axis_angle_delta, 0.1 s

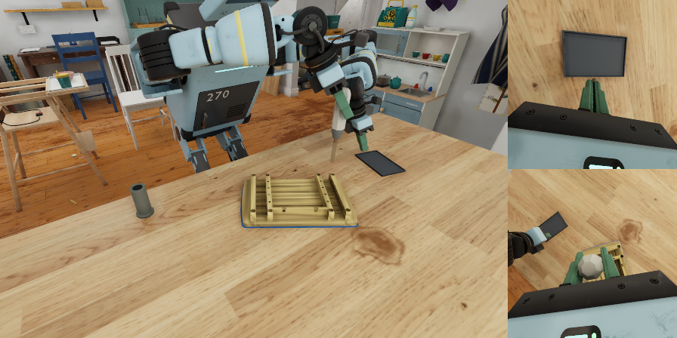R 635 29 274, 32 41 -85, 78 -63 -1, 30. L 558 267 66, 28 27 -92, 88 -46 13, 2. Base. Camera 1020 -490 506, -70 46 -55, 56 83 -1

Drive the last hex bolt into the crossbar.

right position: 0.1 4.1 2.3; rotation: 0.27 -0.93 -0.26 0.3; gripper: 0.0
left position: 0.8 -1.7 0.7; rotation: 0.66 -0.64 -0.40 8.9; gripper: 0.0
base: 0.0 0.0 0.0
